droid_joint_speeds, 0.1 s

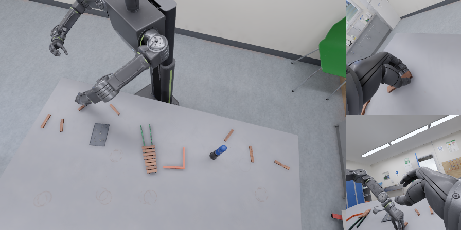R joints 3 67 -27 88 1 65 111, 424 -281 258, -9 98 -20, 78 19 59, 34, tips 12 16 105, 20 63 106, 6 62 106, -8 34 55, -18 33 50. L joints 81 2 -137 70 140 -7 -47, 488 -70 22, 0 0 -100, -25 97 0, 11, tips 12 -25 105, 20 -49 106, 6 -50 106, -8 -36 47, -18 -35 42. Torso joints 781. Base. Camera 453 707 1137, -29 -27 -92, -76 65 5

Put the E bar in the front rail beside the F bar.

[-0.48, -0.16, 0.22, 0.37, 0.48, -0.36, -0.32, 0.58, 0.000, 0.000, 0.000, 0.000, 0.000, 0.000, 0.000, 0.000, 0.000, 0.000, 0.000, 0.000, 0.000, 0.000, 0.000, 0.42, 0.16, -0.01, 0.69, -0.22, 0.24, 0.57, 1.00, 0.000, 0.000, 0.000, 0.000, 0.000, 0.000, 0.000, 0.000, 0.000, 0.000, 0.000, 0.000, 0.000, 0.000, 0.000, 0.010, 0.000, 0.000, 0.00]
